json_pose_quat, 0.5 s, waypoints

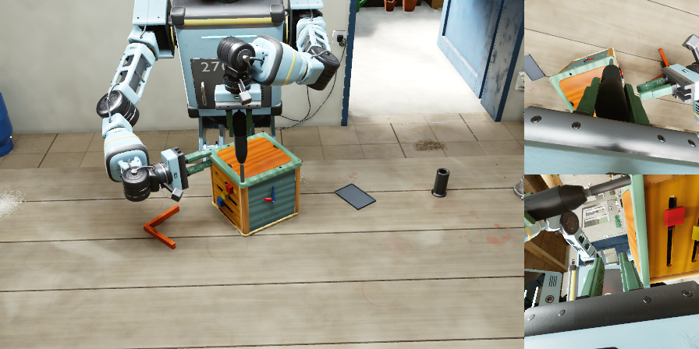R 512 -62 243, -52 85 1, -1 1 -100, 24. L 561 35 356, 1 0 -100, 0 -100 0, 34. Base. Camera 1756 80 1049, -82 1 -57, 2 100 -2
{"right": {"position": [0.512, -0.062, 0.243], "rotation": [0.684, -0.677, -0.191, 0.194], "gripper": 0.024}, "left": {"position": [0.561, 0.035, 0.356], "rotation": [0.000, -1.000, 0.000, -0.007], "gripper": 0.034}, "base": [0.000, 0.000, 0.000]}

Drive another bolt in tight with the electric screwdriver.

{"right": {"position": [0.512, -0.062, 0.242]}, "left": {"position": [0.555, 0.032, 0.373], "rotation": [0.000, -1.000, 0.000, -0.004], "gripper": 0.024}}
